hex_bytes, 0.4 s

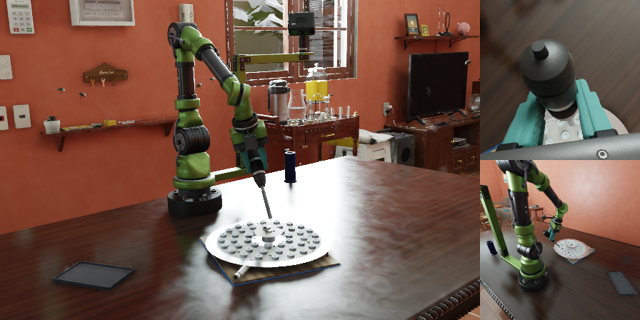R 37 306 1331, 20 93 30, 97 -22 3, 36. Camera 1228, -1 21 98, 100 3 0

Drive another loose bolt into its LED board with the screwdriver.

82D8057DF800800800B7A
